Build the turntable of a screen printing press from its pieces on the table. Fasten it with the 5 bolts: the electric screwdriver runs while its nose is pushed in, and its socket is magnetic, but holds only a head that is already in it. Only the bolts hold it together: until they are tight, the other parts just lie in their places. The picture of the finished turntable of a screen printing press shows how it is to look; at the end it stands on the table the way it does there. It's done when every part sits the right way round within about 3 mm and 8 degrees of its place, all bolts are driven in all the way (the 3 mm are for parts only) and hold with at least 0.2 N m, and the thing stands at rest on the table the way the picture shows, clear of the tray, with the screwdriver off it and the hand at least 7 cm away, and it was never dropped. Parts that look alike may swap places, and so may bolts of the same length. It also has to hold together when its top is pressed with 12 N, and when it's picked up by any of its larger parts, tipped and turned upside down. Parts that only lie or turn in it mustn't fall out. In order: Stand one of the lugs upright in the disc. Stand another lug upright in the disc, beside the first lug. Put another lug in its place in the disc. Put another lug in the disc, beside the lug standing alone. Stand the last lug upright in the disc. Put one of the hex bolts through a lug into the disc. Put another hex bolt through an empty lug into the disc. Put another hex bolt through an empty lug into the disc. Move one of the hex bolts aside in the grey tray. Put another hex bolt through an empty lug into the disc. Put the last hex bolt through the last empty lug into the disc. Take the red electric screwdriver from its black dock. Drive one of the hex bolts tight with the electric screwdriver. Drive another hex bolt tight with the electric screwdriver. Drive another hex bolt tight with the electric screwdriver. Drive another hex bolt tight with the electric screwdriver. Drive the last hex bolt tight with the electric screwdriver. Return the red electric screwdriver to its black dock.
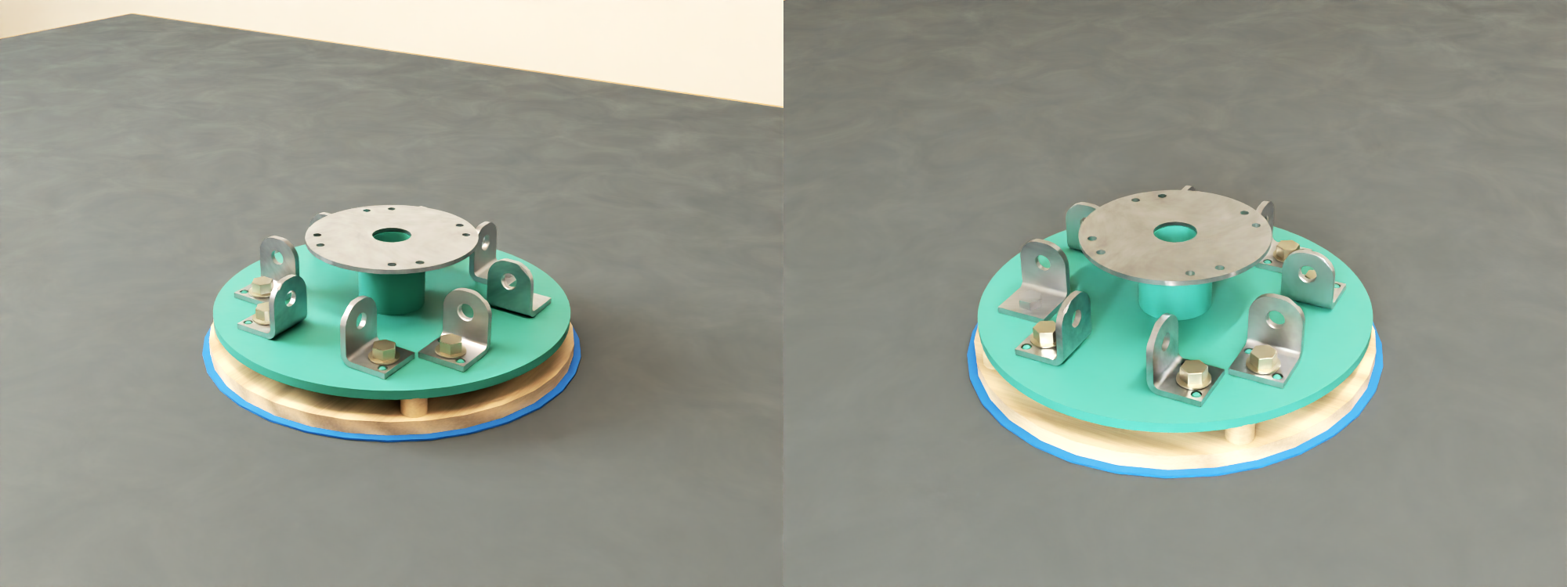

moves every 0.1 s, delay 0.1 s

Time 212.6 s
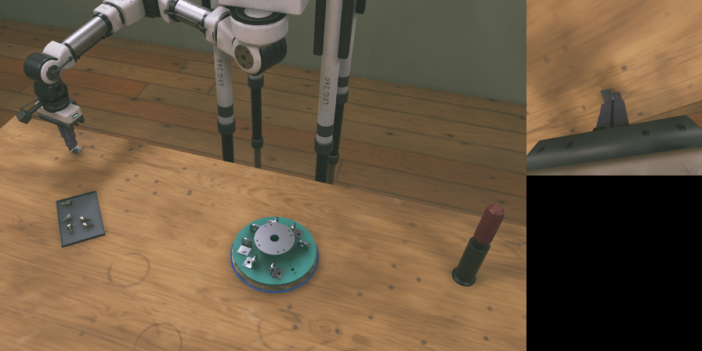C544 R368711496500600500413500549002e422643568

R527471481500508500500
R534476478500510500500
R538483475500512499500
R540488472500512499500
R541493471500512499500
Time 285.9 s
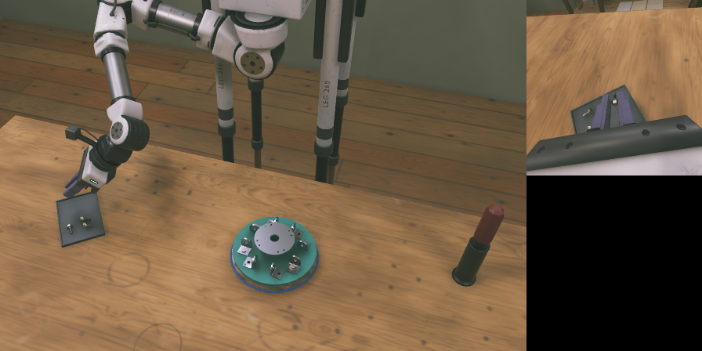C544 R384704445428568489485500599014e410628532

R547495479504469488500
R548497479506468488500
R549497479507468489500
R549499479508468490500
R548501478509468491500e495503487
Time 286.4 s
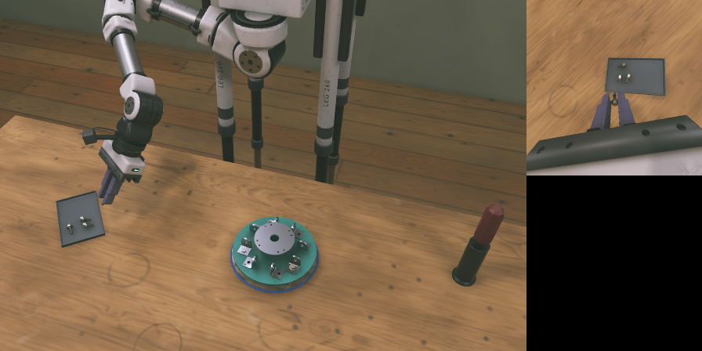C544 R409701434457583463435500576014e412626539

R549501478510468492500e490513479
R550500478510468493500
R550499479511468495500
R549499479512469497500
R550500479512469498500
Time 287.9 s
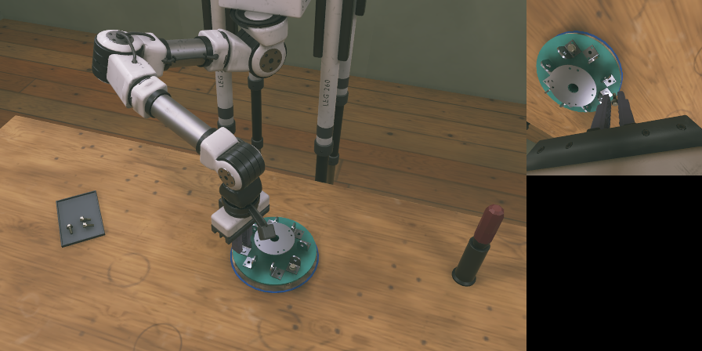C544 R487701400494600506436501423014e427627459

R540502484504475508500
R527509489502483506500
R514517494501491503500
R504519498500497501500
R501518500
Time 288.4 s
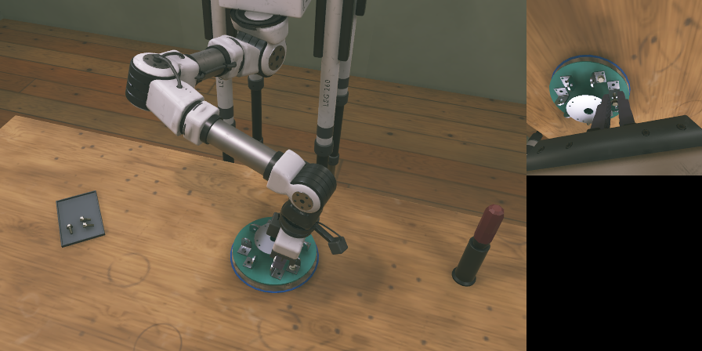C544 R504704393479597508469501405014e446629442

R500511500
R499505500
hold
hold
hold
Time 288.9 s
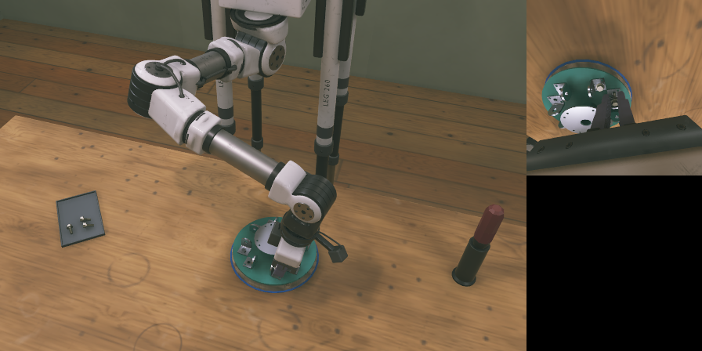C544 R505709393479597507469500405014e446632441

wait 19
R501501500
R501502500501500500500
R500503500
R500503501
R500502501
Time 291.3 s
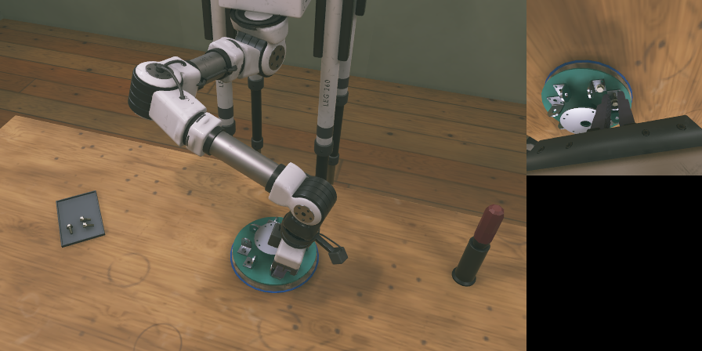C544 R505710393479597508469501405014e446632441

R499502501
R499501501500500501500
R499500500500499502500
R499500500501497504500
R500501500502494506500
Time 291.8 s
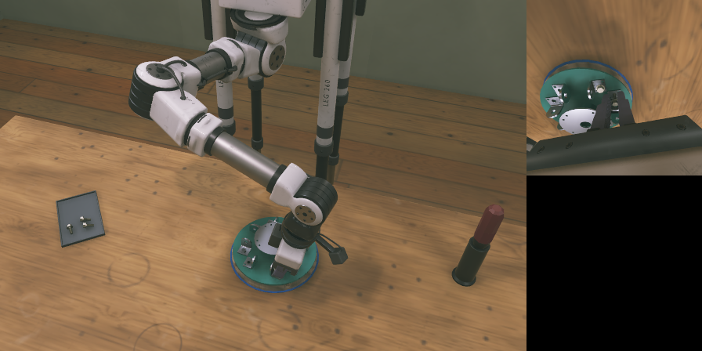C544 R504711394476597508471501404014e447632440

R500501501502491508500
R500501500502489509500
R501501500502489509500
R501501500502490509500
R501501500501493506500
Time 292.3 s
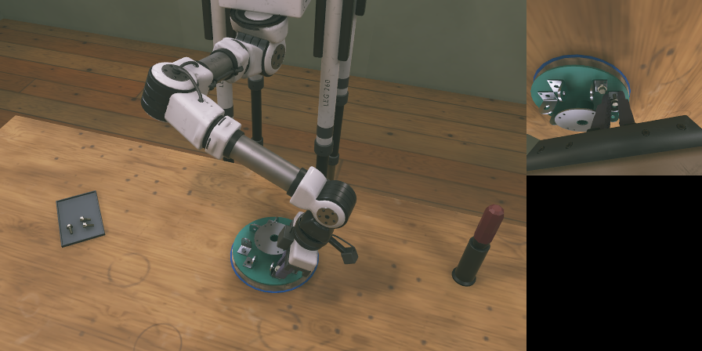C544 R505711394461592506487501401014e454630437

R500500500
hold
hold
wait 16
R500502501
R500503501
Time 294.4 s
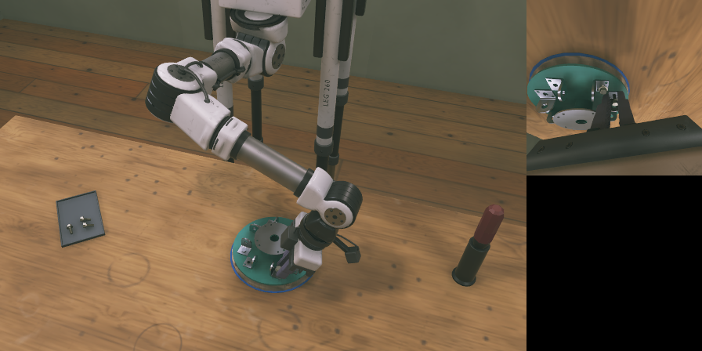C544 R505711394458591504491501400014e456630436

R500503501
R500502500500500500514
R500501500500500500505
hold
hold
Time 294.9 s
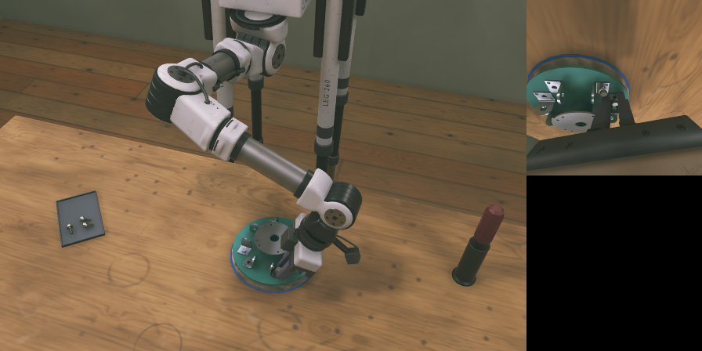C544 R505712394458591504492501400014e456630435

hold
hold
hold
hold
hold
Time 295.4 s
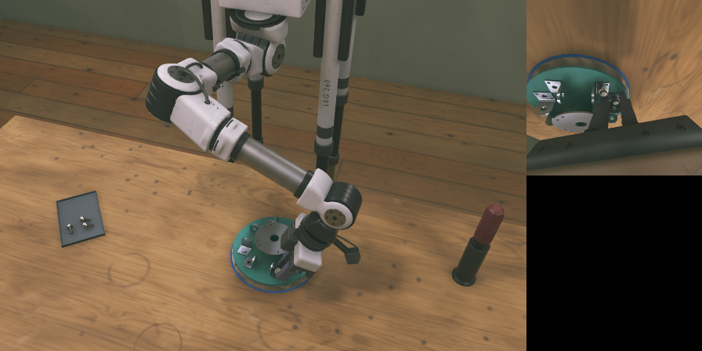C544 R505712394458591504492501400019e456630435

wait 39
R500499500
R501491501
R500481501
R497472501
R492469503500502498500
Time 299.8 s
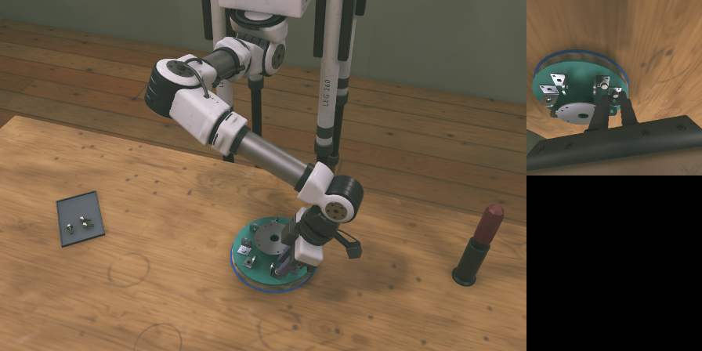C544 R505705394458591504492501400019e455626437

R476478507499506492500
R459490512498510487500
R448497515498512485500e439505547
R446499515497513484500
R447499515496513484500
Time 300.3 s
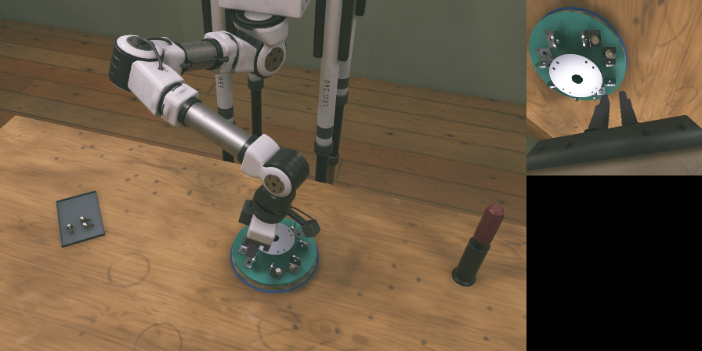C544 R487699399476597506477501403019e437624451

R448499515495513484500
R447499515494513484500
R446500515494513484500
R445500516493513485500
R446499517492513486500
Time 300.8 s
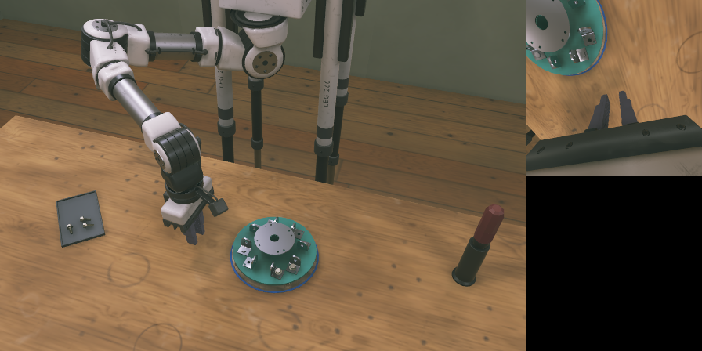C544 R459698407507600498455501411019e412632483

R447500517491513486500
R447501517491513486500
R448501516490513487500
R448500515489513488500
R447501516489513488500
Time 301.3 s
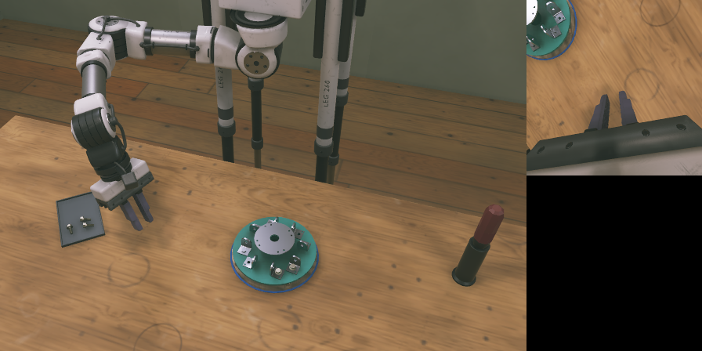C544 R431698415528593477435501424019e404646516

R446501516488513488500
R447501516487512489500
R448501517487512490500
R448501516487513491500
R449500515487513491500
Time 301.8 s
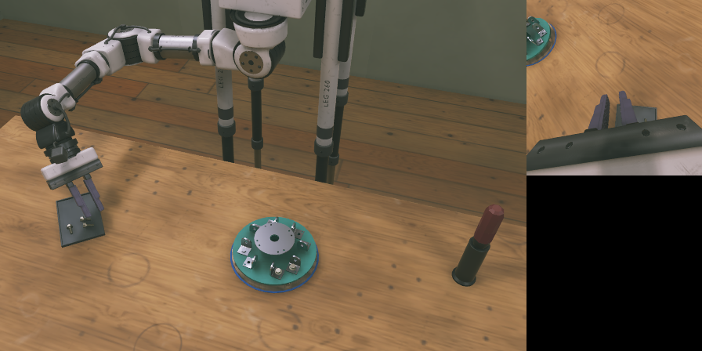C544 R402699424538577449420500441019e408663538

R456503513488511493500
R465507509490509495500
R480515504494505497500
R493523500
R499525499
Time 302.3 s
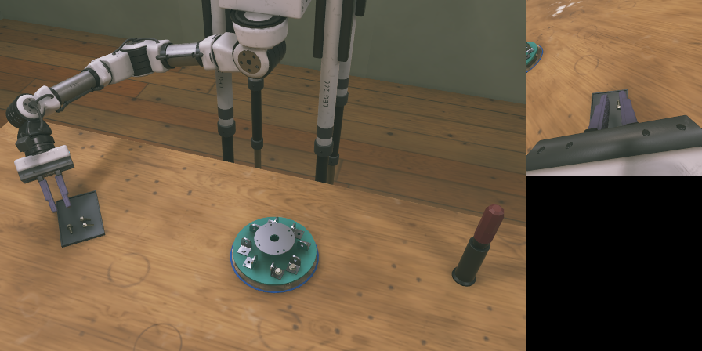C544 R384704428536563432412500453019e412677544

R500521499
R500512500
R500505500
hold
hold
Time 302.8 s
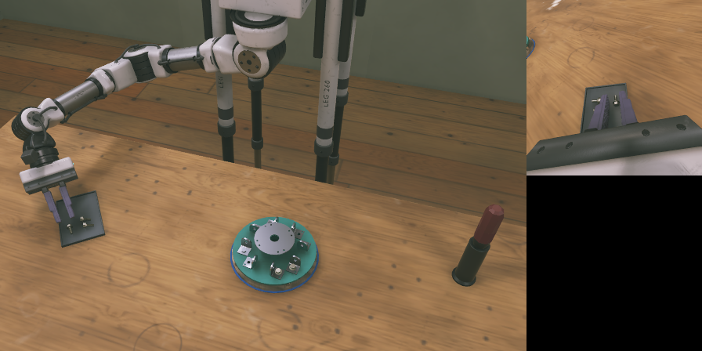C544 R384710428536563432412500453019e413680544

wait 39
R501504500500501500500
R501509500
R501511500500501500500
R501510500
R501508499500501500500
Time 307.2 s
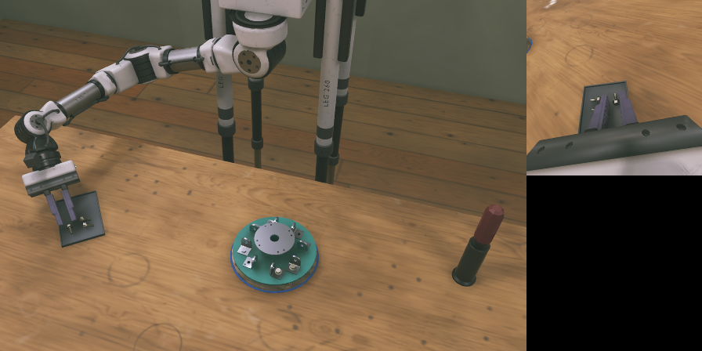C544 R385713428535563431411500454019e414682544

R501506498
hold
R500501499
R500501500500500500481
hold
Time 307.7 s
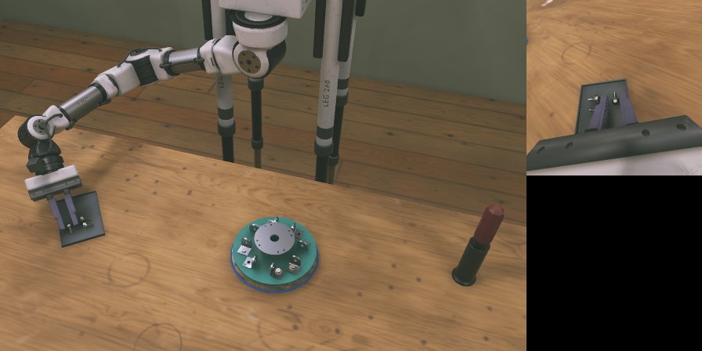C544 R385716428535563431411500455019e414683544

R500500500
hold
hold
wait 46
R500499500
R500492500
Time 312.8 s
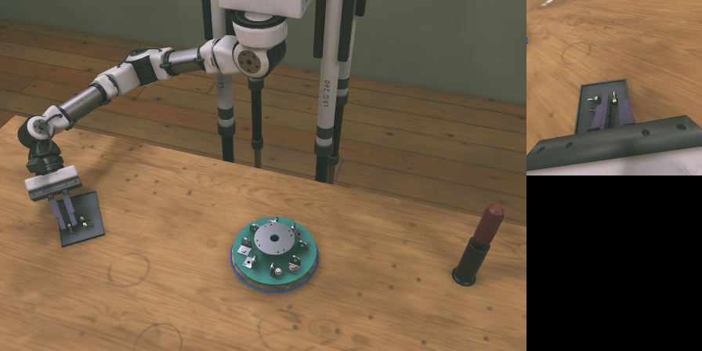C544 R385716428535563431411500455014e414683544

R501482500
R501471501
R501464500
R510466499502499501500
R523473498505497502500
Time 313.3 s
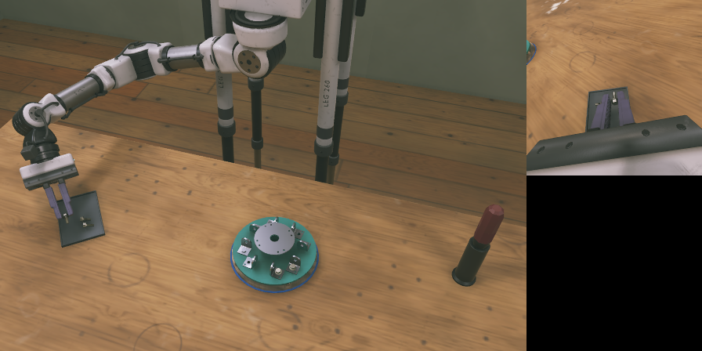C544 R386703428535564431411500455014e412675545

R537484497508495504500
R548493495510494505500
R554498495511493506500
R554499496512493507500
R554500497512493507500
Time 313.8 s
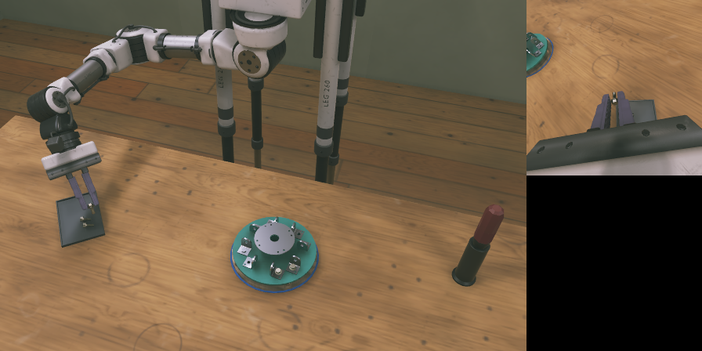C544 R408697426534577446415500447014e409662544

R554501497511493507500
R555502497511493508500
R555501496511493508500
R555500495510493508500
R555499495510493508500
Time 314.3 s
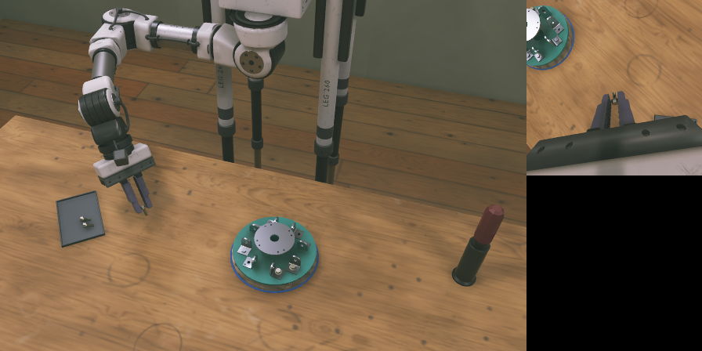C544 R434698424528590465422500438014e406649534

R555499496510493509500
R555498496510493509500
R555499496510494509500
R556500495509494509500
R556500496509493510500
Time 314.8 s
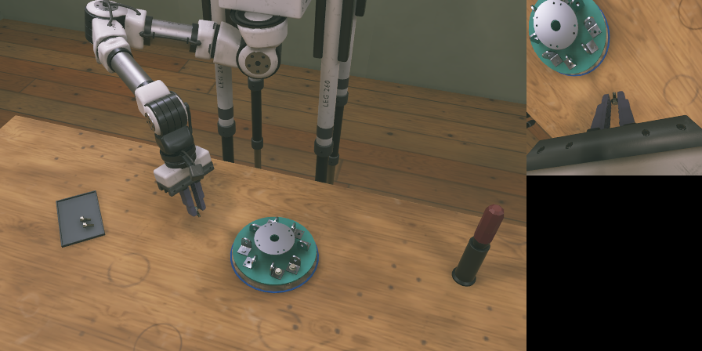C544 R464697422515598485430500429014e407632507

R555499497509493510500e522489429
R553498496508493510500e527497429
R553498496508493510500
R554499496508494510500e542501430
R555500496507494510500e547508433
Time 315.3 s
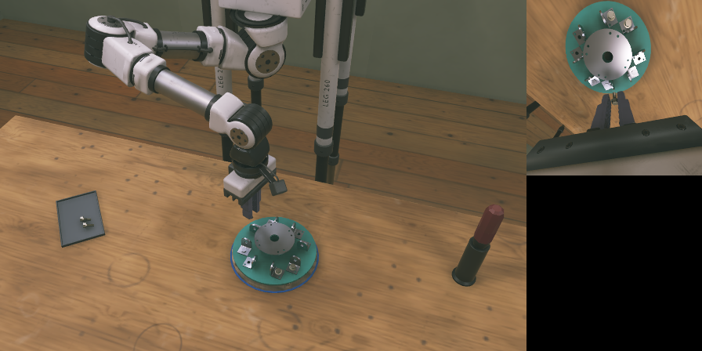C544 R492697421497600502439499420014e421624470

R550503496507494509500
R542505497505494508500
R526513498503496505500
R511523499501499502500
R502526499
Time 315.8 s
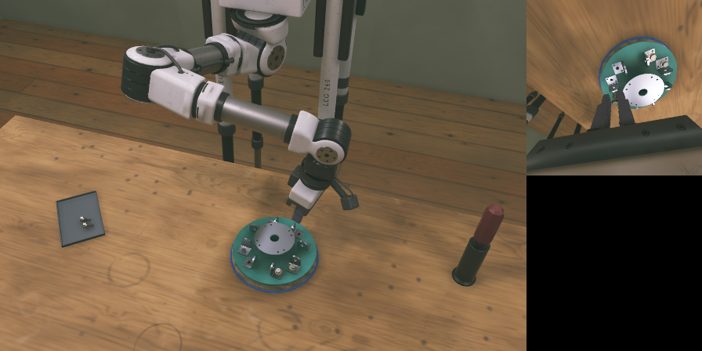C544 R516699419480597511448499415014e444626444

R500523500
R500514501
hold
hold
R500500500
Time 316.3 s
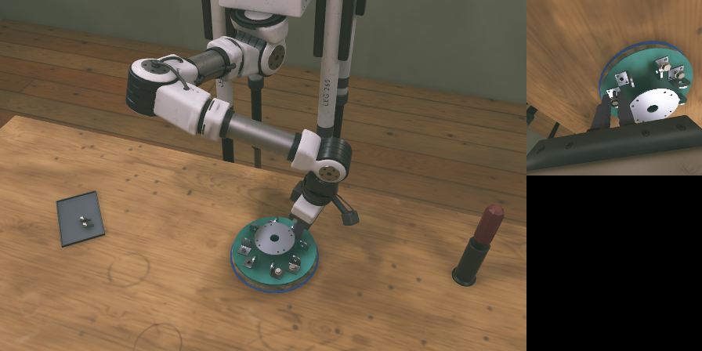C544 R516709419480597511447499415014e445631442

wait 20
R500501500
R501503500
R501504499
R500503499
R499502500
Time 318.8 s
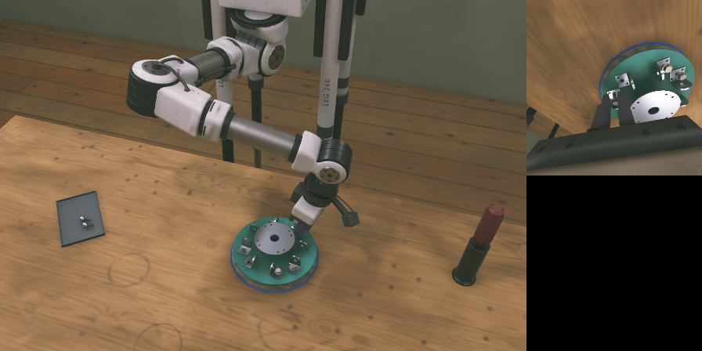C544 R516710419480597511447499415014e445631441

R498502501500500500500
R498502501501500501500
R498502501502500502500
R500501500503504504500
R500500499504508506500
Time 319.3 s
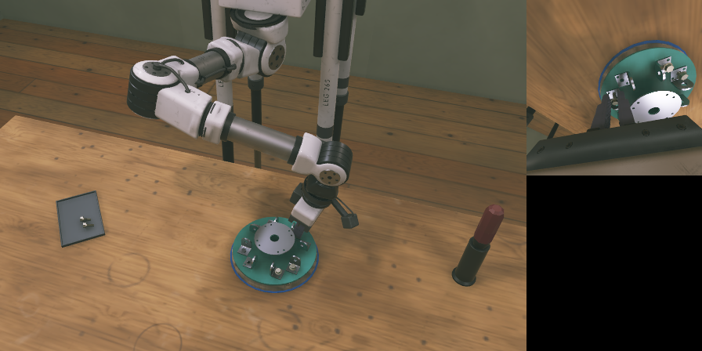C544 R516710419479597513447500415014e445632441

R500500499505510507500
R500501499505510507500
R501501499505510507500
R501501499505510506500
R501500499503506504500
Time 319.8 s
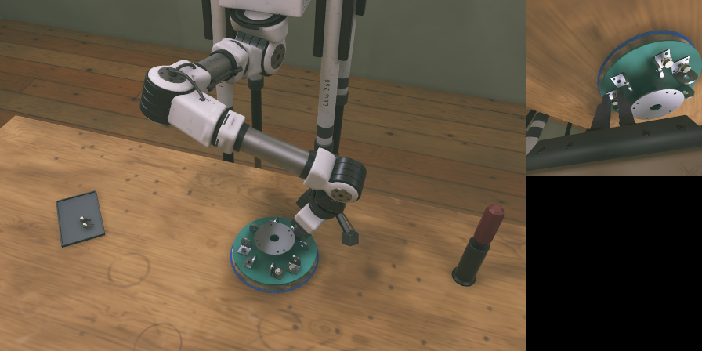C544 R516710419470591528431499427014e454632436

hold
R500500500
hold
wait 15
R500502500
R500503500
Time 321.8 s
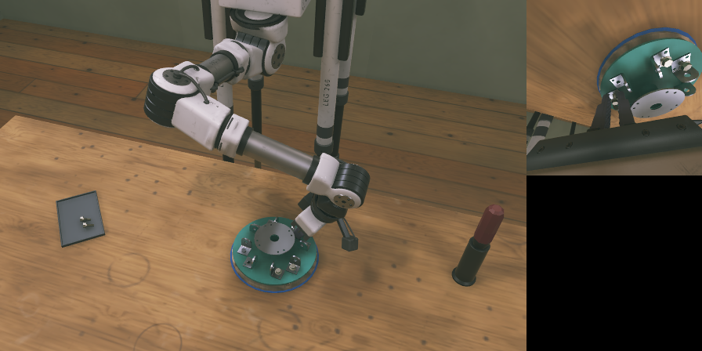C544 R516711419469591529430499428014e455632436

R500503499
R500502499500500500515
R500501500500500500505
hold
hold
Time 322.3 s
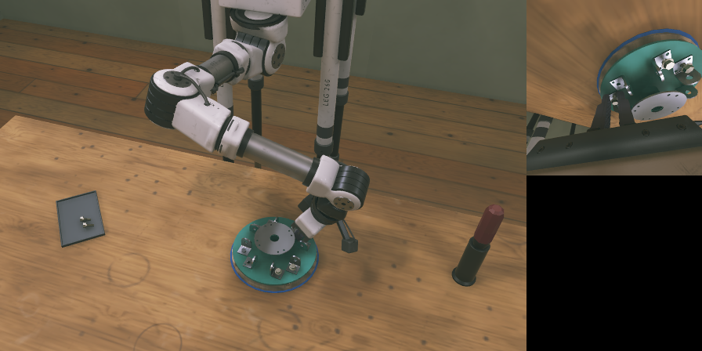C544 R516712419469591529430499428014e455633435

hold
hold
hold
hold
hold
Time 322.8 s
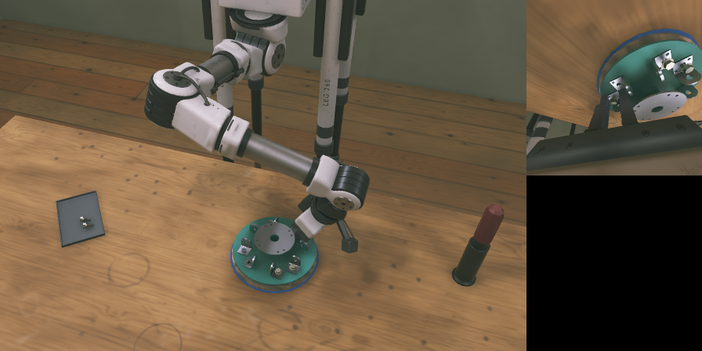C544 R516712419469591529430499428019e455633435

hold
hold
hold
hold
hold
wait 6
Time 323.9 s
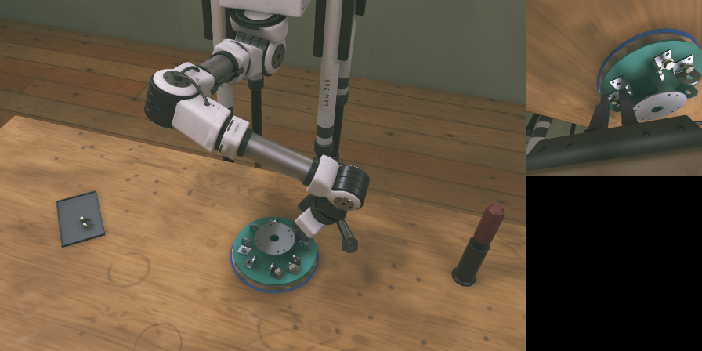C544 R516712419469591529430499428019e455633435

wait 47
R500498500
R501489500
R499480500
R495473500500499499500
R486473501500497499493
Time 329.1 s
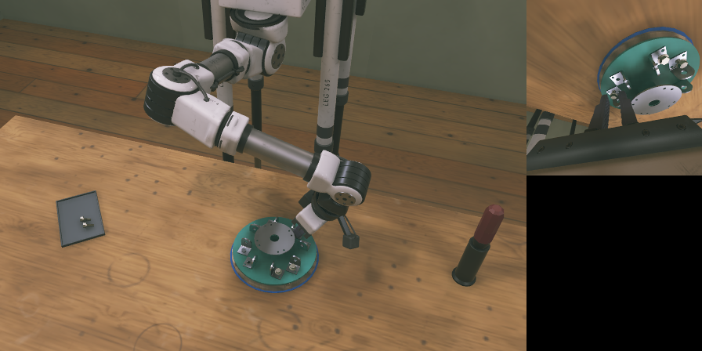C544 R516707419469591529430499428019e454631436

R470483503498493498500
R455493506497490497500
R448499507497488496500
R448500507497488495500
R449500506497488495500
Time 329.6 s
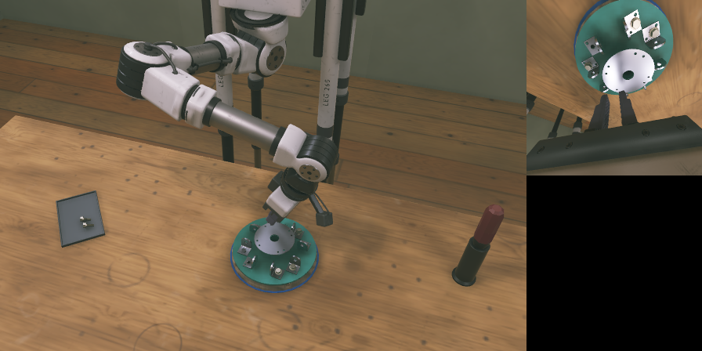C544 R499700420470593521441499420019e439625449

R449500506498488496500
R448501506498487496500
R447501507498487495500
R447500507498488495500e470510555
R448498506498488495500
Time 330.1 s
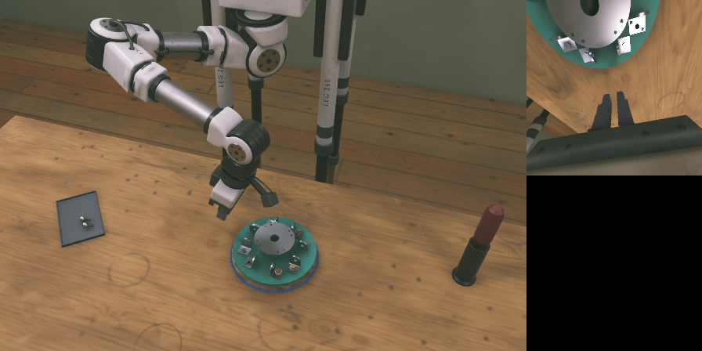C544 R471700423475596511461500408012e418626474

R448498505499488495500
R448498504499488495500
R448500505499488495500
R448501506499488495500
R448501507499487495500
